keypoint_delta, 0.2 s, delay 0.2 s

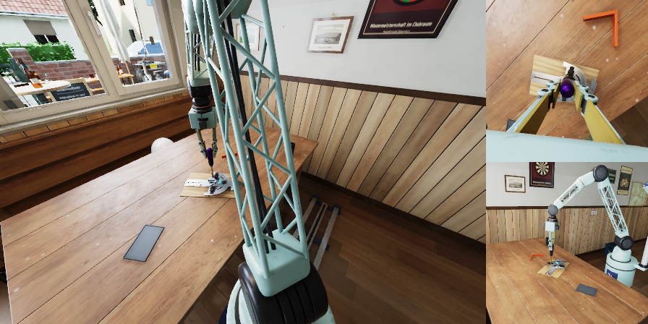R -183 494 744, 1 100 0, 100 -1 4, 34. Base. Head -56 37. Camera 1456, 0 60 80, 100 0 0

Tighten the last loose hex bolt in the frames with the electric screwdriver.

R500504499533500503465501500 B500500500
